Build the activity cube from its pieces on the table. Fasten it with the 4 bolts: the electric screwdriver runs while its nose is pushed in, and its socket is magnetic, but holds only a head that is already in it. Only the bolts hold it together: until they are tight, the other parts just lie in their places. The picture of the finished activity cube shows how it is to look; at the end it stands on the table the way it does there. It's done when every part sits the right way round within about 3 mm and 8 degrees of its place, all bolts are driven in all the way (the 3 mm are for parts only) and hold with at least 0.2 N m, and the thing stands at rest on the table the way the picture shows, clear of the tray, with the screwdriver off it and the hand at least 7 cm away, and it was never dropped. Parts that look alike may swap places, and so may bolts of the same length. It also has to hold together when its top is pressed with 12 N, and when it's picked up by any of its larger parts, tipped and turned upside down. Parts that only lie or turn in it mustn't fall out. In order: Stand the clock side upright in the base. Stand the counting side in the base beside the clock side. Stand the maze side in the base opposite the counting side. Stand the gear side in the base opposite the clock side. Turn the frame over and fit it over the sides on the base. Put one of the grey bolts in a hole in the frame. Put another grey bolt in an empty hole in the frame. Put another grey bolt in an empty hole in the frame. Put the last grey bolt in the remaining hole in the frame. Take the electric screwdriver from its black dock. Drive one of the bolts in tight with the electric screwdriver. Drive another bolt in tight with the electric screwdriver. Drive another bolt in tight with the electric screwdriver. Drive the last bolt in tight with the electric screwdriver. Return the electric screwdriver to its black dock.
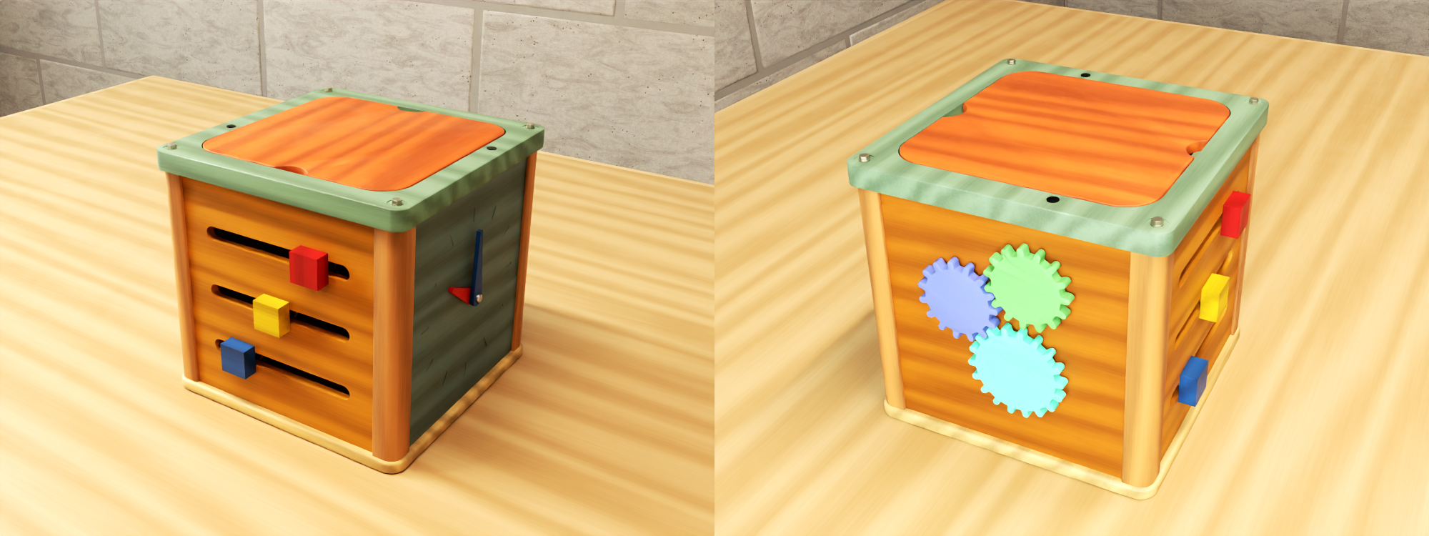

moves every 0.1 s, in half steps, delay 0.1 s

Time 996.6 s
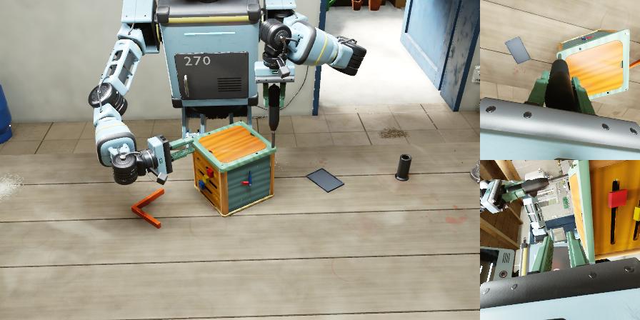C535 R457702563584499555501600501024e386687604 L519677574500600499400500498034e578655611

L500510498
L500508498e506494504
L500504500
L502500500e508484504
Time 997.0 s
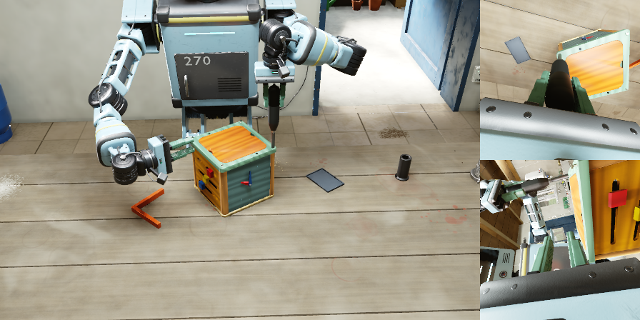C535 R457702563584499555501600501024e386687604 L519677574500600499400500498034e578654612

L500492500
L498484498e502476502
L490478492e494464498
L480470486e486456494
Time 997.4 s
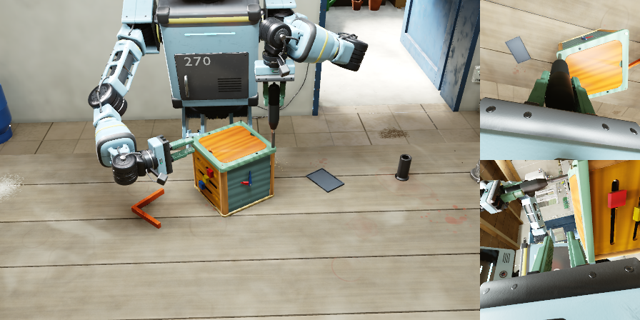C535 R458702562584499554501600501024e386687604 L519675574500600500400500498034e579651612

L463478477e470454485
L449482467e456448481
Re500502500 L435490458e445442477
L425496454e433442476
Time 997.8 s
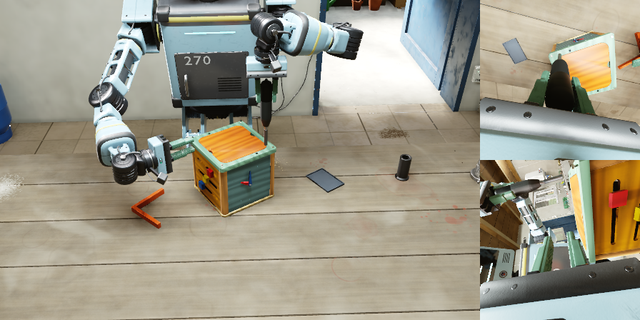C535 R457702563584499555501600501024e387686604 L511670569500600500400500498034e572640609

L425498452
L425490450e417478472
Re500502500 L423498452
L425500458
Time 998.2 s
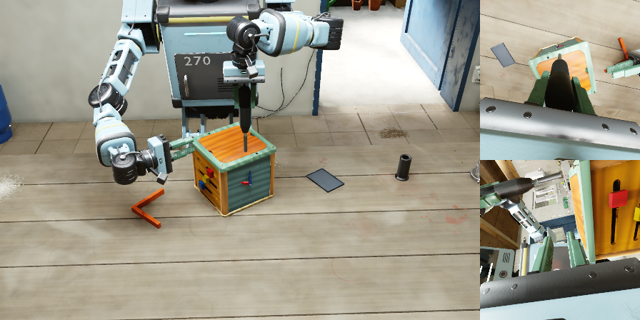C535 R458702562584499555501600501024e386687604 L495669558500600500400500498034e556632603

L437496466
L455508475
L474506481
L486504490
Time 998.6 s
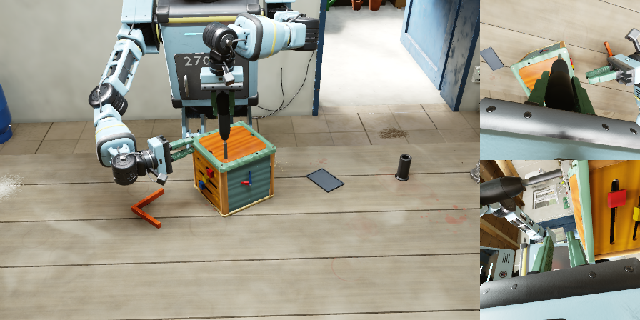C535 R457702563584499555501600501024e386687604 L481670551500600500400500498034e539631600

L494502496
hold
hold
hold
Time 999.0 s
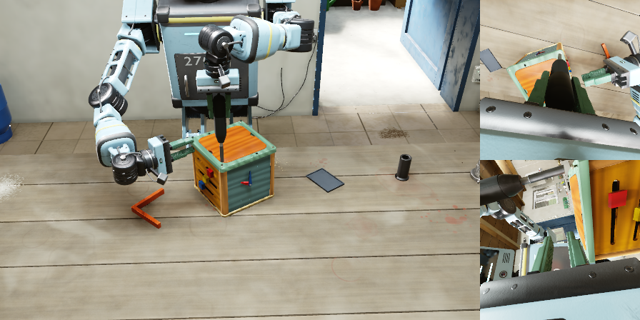C535 R458702562584499555501600501024e386687604 L480671549500600499400500498034e536632599

hold
hold
hold
hold
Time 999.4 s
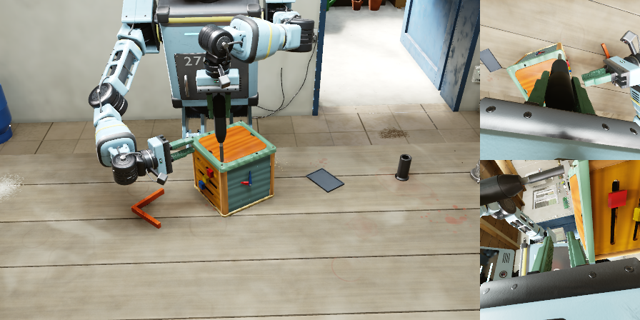C535 R457702562584499555501600501024e386687604 L480671549500600499400500498034e536632599

hold
hold
hold
hold
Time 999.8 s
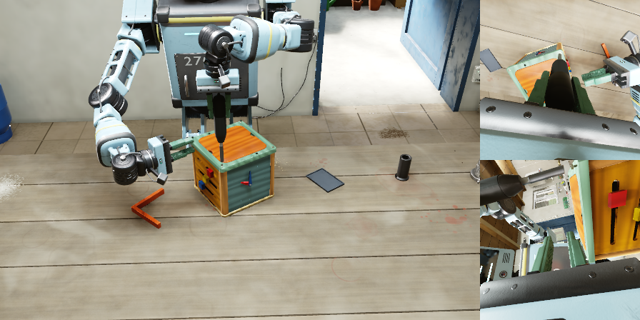C535 R457702562584499555501600501024e386687604 L480671549500600499400500498034e536632599

hold
hold
hold
hold
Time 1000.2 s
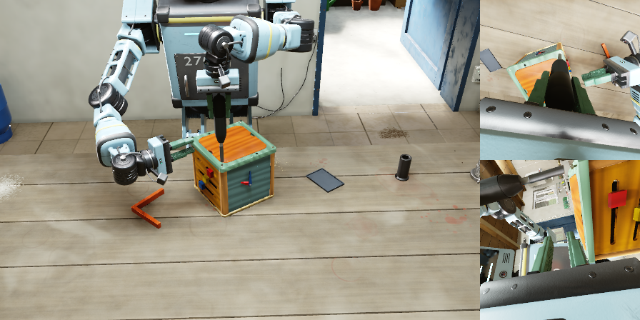C535 R457702562584499555501600501024e386687604 L480671549500600499400500498034e536632599

hold
hold
hold
hold
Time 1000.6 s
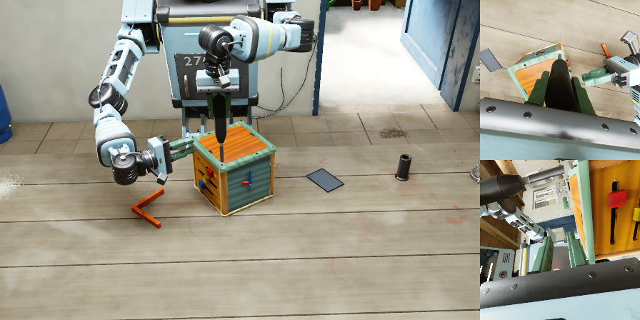C535 R457702562584499555501600501024e386687604 L480671549500600499400500498034e536632599

hold
hold
hold
hold
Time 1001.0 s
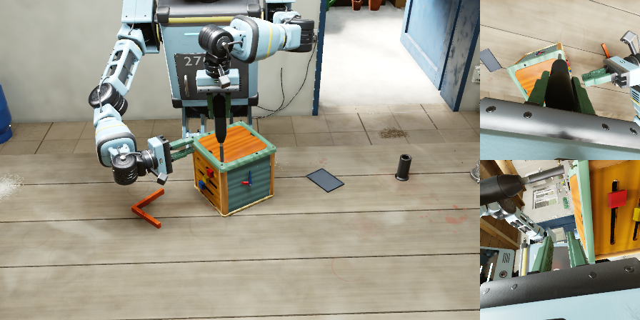C535 R457702562584499555501600501024e386687604 L480671549500600499400500498034e536632599

hold
hold
hold
hold
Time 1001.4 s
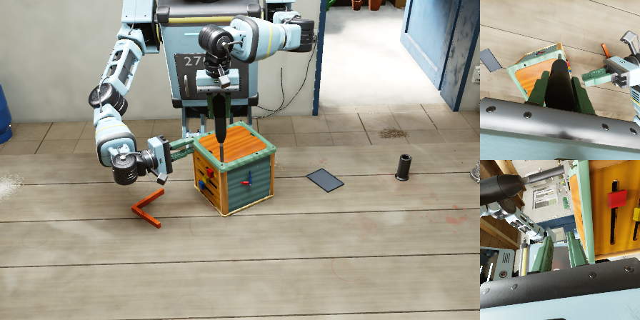C535 R457702562584499555501600501024e386687604 L480671549500600499400500498034e536632599

L500500500
L500506500
L500508500
L500506500
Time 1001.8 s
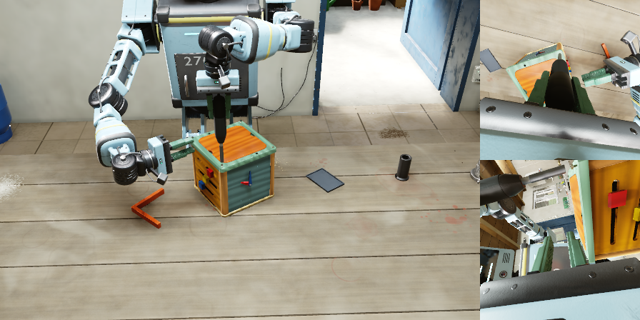C535 R457702563584499555501600501024e386687604 L480672549500600499400500498034e536632599

L500504500
L500506500
L500506500
L500506500
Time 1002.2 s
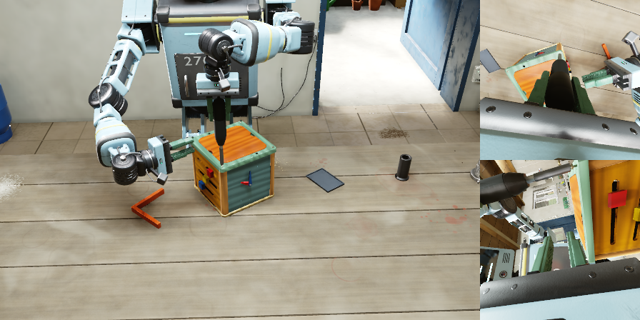C535 R457702563584499555501600501024e386687604 L479673549500600499400500498034e537633599

L500506500
L500508500
L500510500
L500510500
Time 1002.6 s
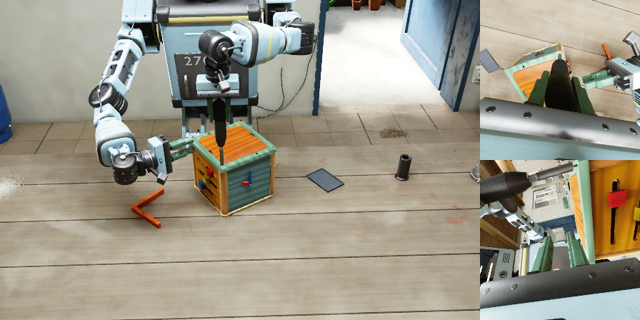C535 R457702563584499555501600501024e386687604 L479674549500600499400500498034e537634599

hold
L500510500
hold
L500510500
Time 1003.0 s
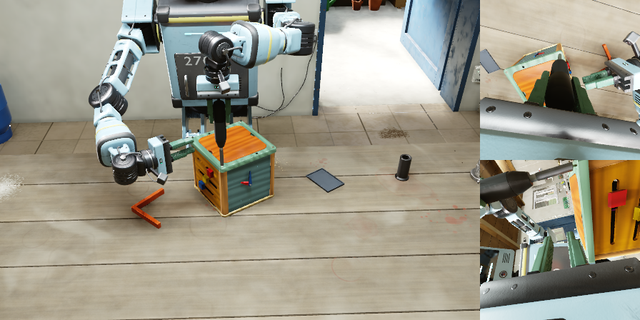C535 R457702563584499555501600501024e387687604 L479675549500600499400500497034e537634599

hold
L500510498
L500512498
hold
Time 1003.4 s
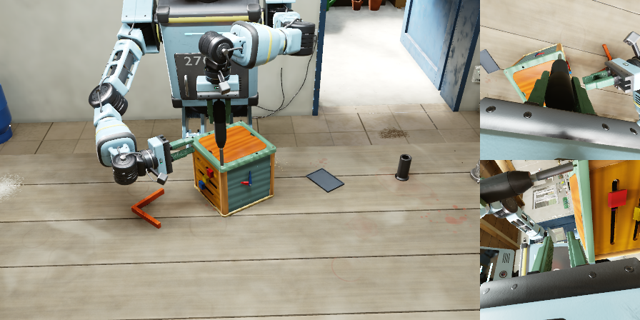C535 R458702563584499555501600501024e387687604 L479675549500600499400500497034e537634599

hold
hold
hold
hold
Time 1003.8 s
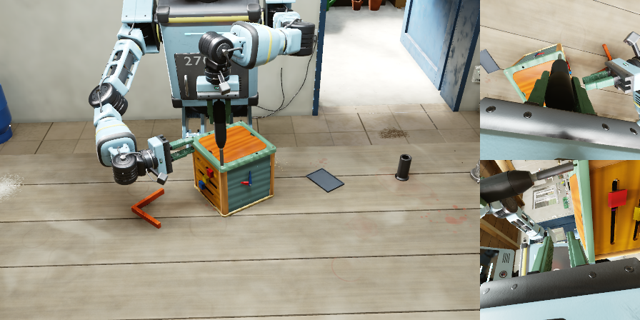C535 R457702563584499555501600501024e387687604 L479675549500600499400500497034e537634599

L500512500
hold
hold
hold
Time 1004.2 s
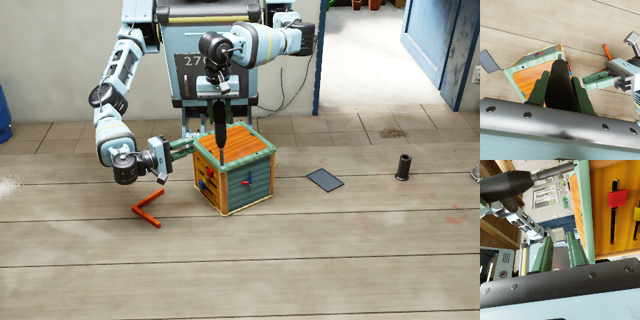C535 R457702563584499555501600501024e386687604 L479675549500600499400500497034e537634599

hold
hold
hold
L500512500
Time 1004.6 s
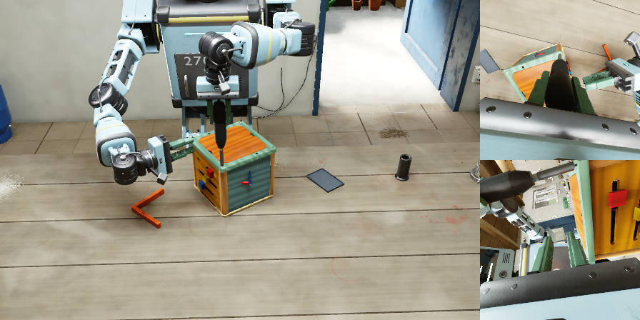C535 R457702563584499555501600501024e386687604 L479676549500600499400500497034e537634599

hold
hold
L502512498
hold
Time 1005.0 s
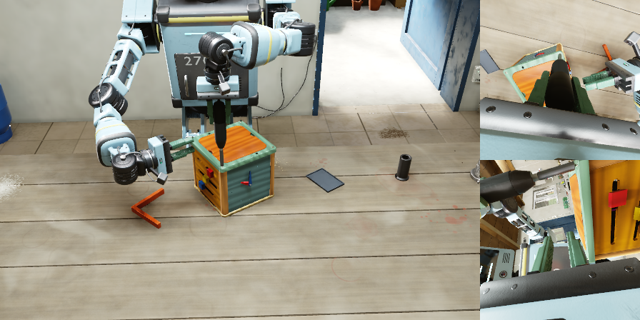C535 R457702563584499555501600501024e386687604 L479676549500600499400500497034e537635599

hold
L500512500
hold
hold
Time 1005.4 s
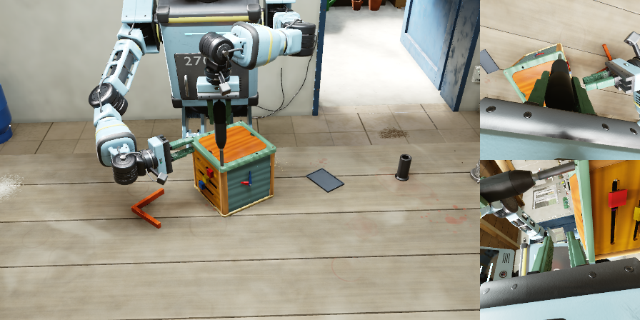C535 R457702563584499555501600501024e386687604 L480676549500600499400500497034e537635599

L500512498
hold
hold
L500512500
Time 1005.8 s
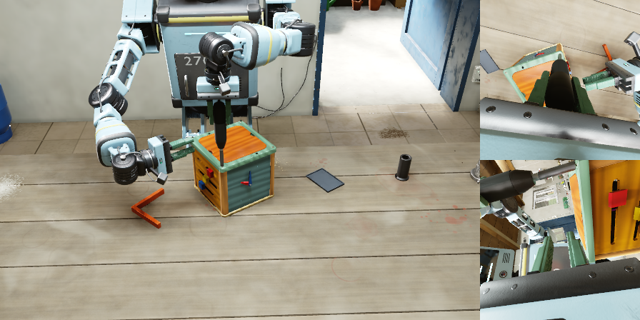C535 R457702563584499555501600501024e386687604 L479676549500600499400500497034e537635599

hold
hold
hold
L500512498
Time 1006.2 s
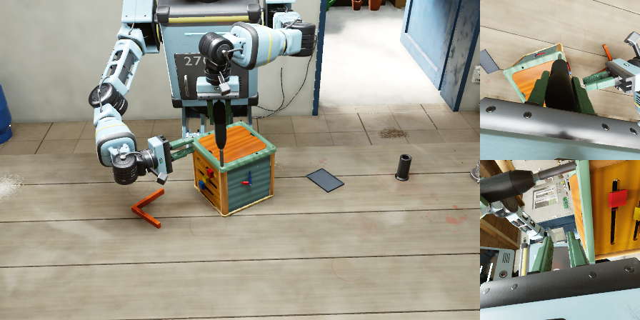C535 R457702563584499555501600501024e386687604 L479676549500600499400500497034e537635599

hold
L500512500
hold
hold
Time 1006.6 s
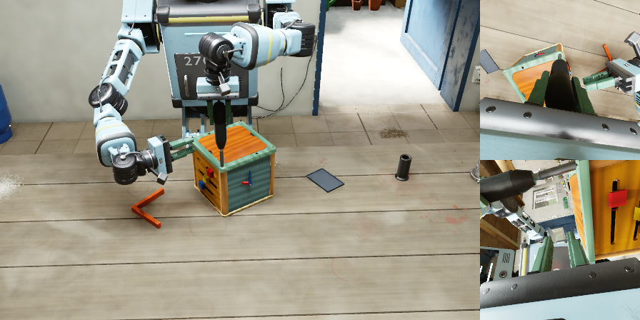C535 R457702563584499555501600501024e386687604 L479676549500600499400500497034e537635599

hold
L500512498
hold
hold
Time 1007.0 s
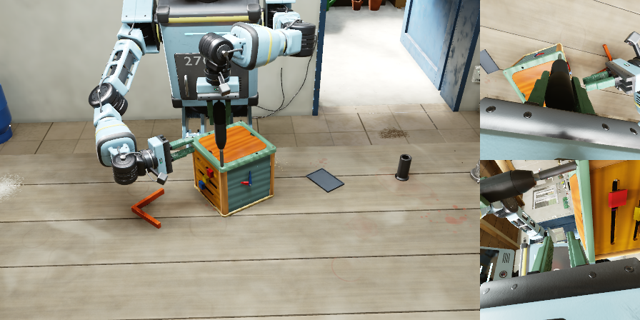C535 R457702563584499555501600501024e386687604 L479676549500600499400500497034e537635599

L500512500
hold
hold
hold
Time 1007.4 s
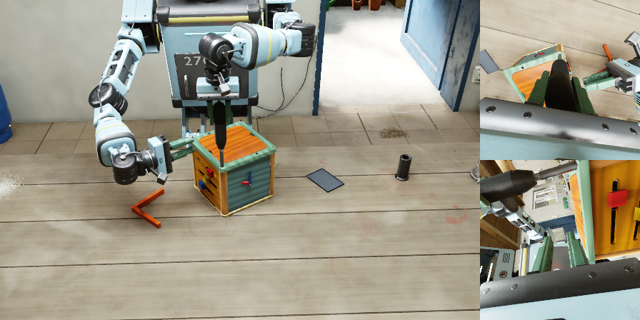C535 R457702563584499555501600501024e386687604 L479676549500600499400500498034e537635599

L500514498
hold
L500512500
hold
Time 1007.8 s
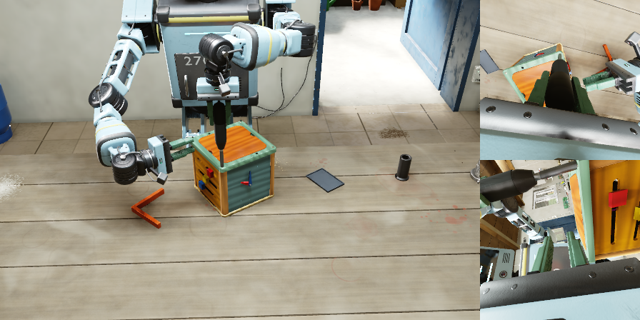C535 R457702563584499555501600501024e386687604 L479677549500600499400500497034e537635599

hold
hold
L500512498
hold
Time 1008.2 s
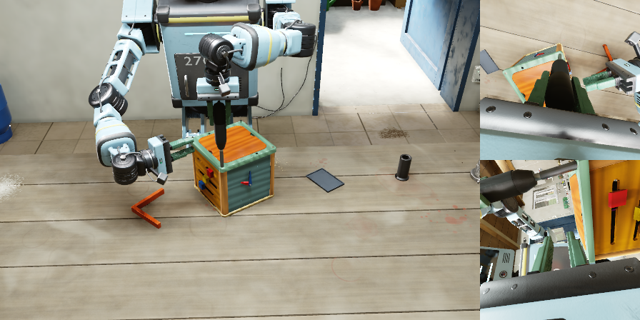C535 R457702563584499555501600501024e386687604 L479677549500600499400500498034e537635599

hold
L500514500
hold
hold
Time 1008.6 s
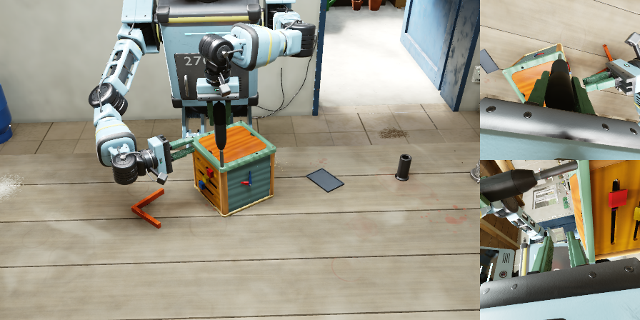C535 R457702563584499555501600501024e386687604 L479677549500600499400500497034e537635599

hold
L500512498
hold
hold
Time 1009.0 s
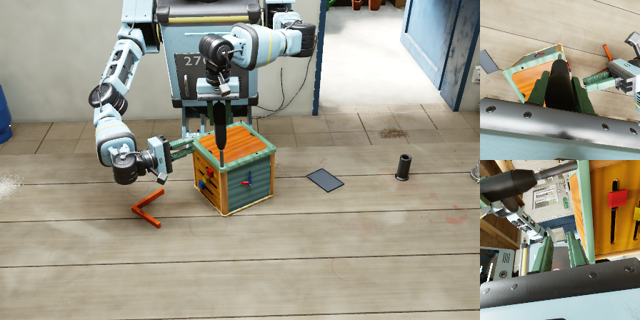C535 R457702563584499555501600501024e386687604 L479677549500600499400500497034e537635599

L500512500
Le458652485
hold
hold
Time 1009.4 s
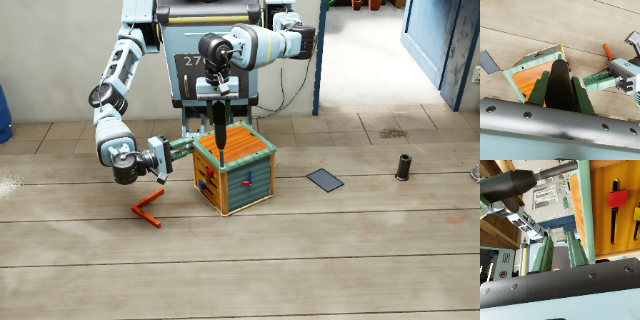C535 R458702563584499555501600501024e386687604 L479677549502600498400502500034e536640598

hold
hold
hold
hold
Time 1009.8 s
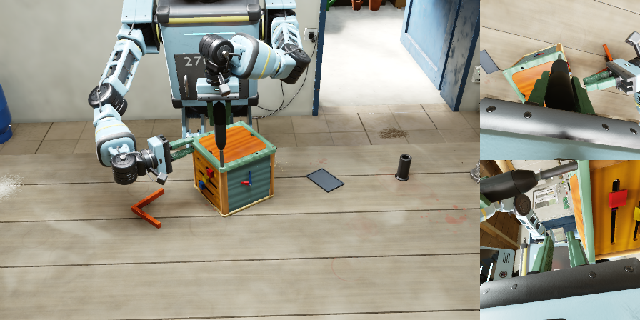C535 R458702563584499555501600501024e386687604 L480677549500600499400500498034e532653597

L500512500e506498500
L500508500
L502504500e506490500
L500494500
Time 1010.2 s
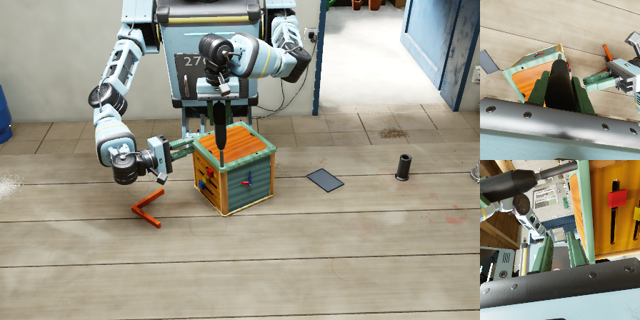C535 R457702563584499555501600501024e386687604 L479677549500600499400500498034e532652597

L500486500e502478500
L496480508e502472502
L490468518e504466502
L479468536e506464502
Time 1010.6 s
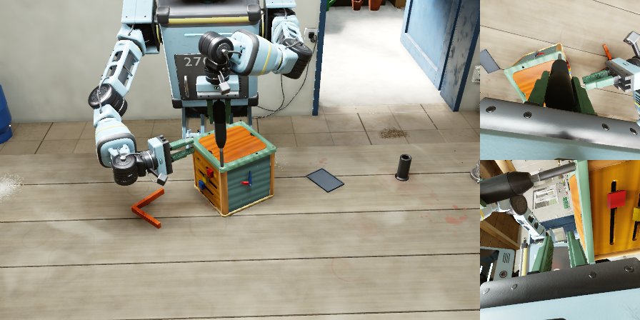C535 R457702562584499554501600501024e386687604 L479674549500600499400500497034e533648597

L471484549e510470502
L461486561e510462506
L454494571e508456508
L450494579e502448510
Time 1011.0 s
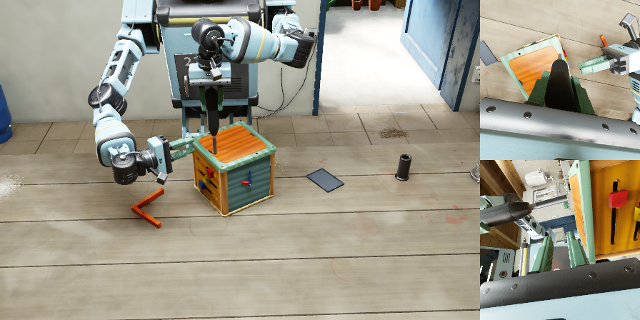C535 R457702562584499554501600501024e386687604 L473670559500600499400500498034e535640598

L450494581e496444512
L450494579e486454510
L450498575
L456500563
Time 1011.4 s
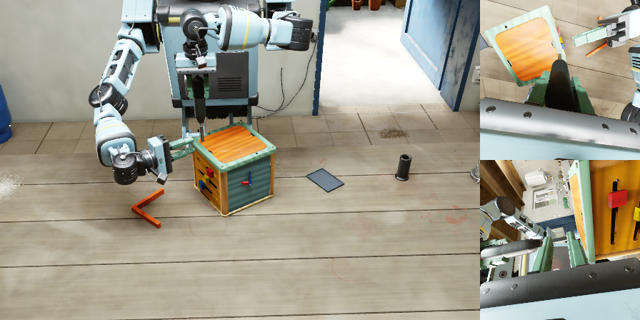C535 R458702563584499555501600501024e387687604 L462669577500600499400500498034e534630600

L467500547
L481502530
L490504516
L496502506
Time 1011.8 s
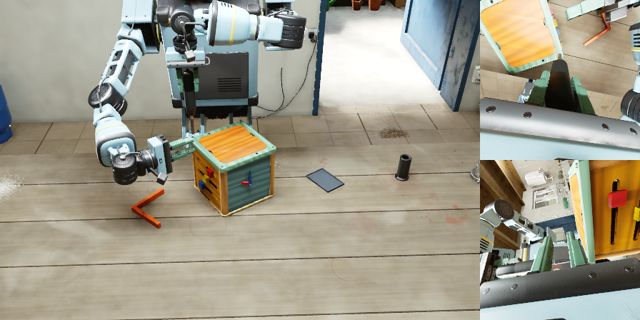C535 R457702563584499555501600501024e386687604 L455670587500600499400500498034e530629600

L498500502
hold
hold
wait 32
L500504502
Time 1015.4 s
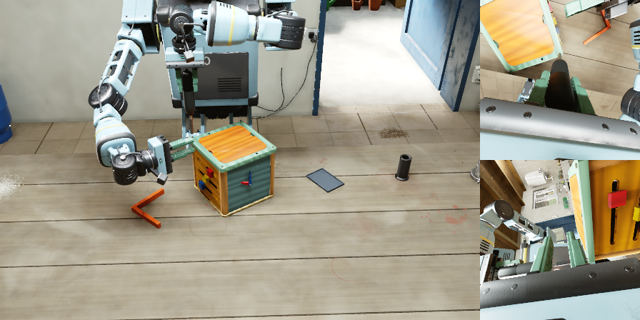C535 R457702563584499555501600501024e386687604 L454670588500600499400500498034e529629600

L500506502
L500506500
L500504500
L500506500
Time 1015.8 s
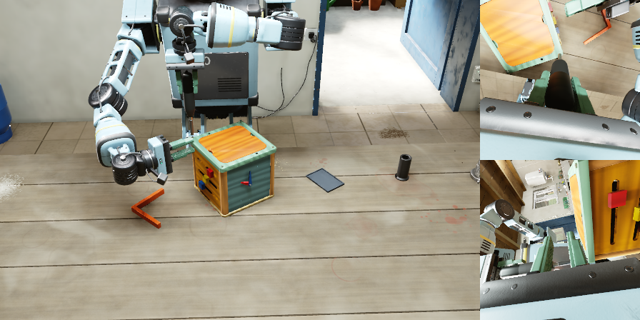C535 R457702563584499555501600501024e386687604 L454672588500600499400500498034e529630600

L502506500
L502504500
L500504500
L500506500
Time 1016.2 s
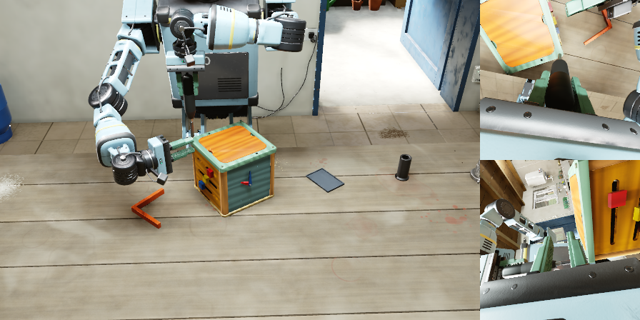C535 R458702563584499555501600501024e386687604 L454673588500600499400500498034e530631599

L500506502
L500506500
L500506500
L500508500
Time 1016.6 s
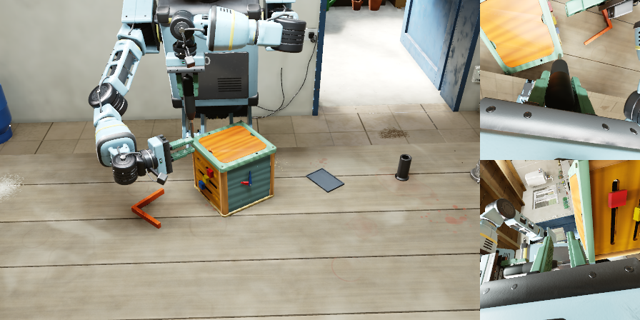C535 R457702563584499555501600501024e386687604 L454674588500600499400500498034e530632599

L500508500
L500508500
L500508500
L500510500
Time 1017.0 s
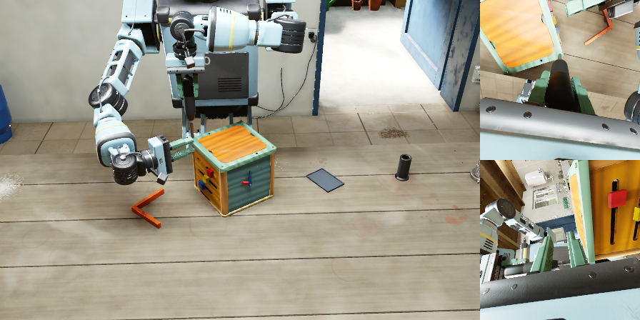C535 R457702563584499555501600501024e386687604 L454675588500600499400500498034e530632599

hold
hold
L500510500
hold
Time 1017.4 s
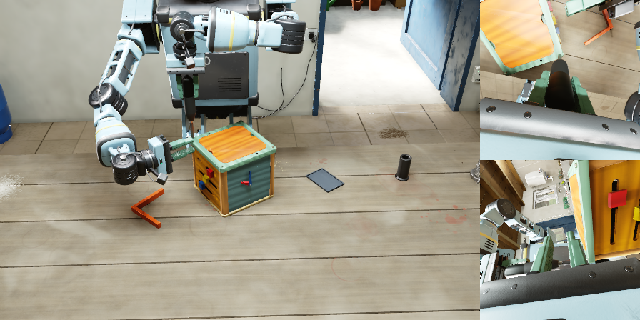C535 R458702563584499555501600501024e386687604 L454675588500600499400500498034e530632599

hold
hold
L500510500
hold
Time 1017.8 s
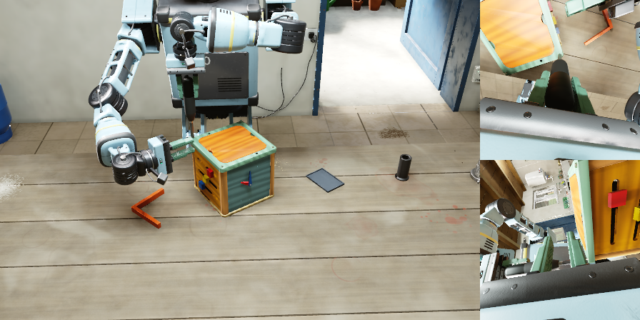C535 R458702563584499555501600501024e386687604 L454675588500600499400500498034e530632599

L500510500
hold
L500512500
hold
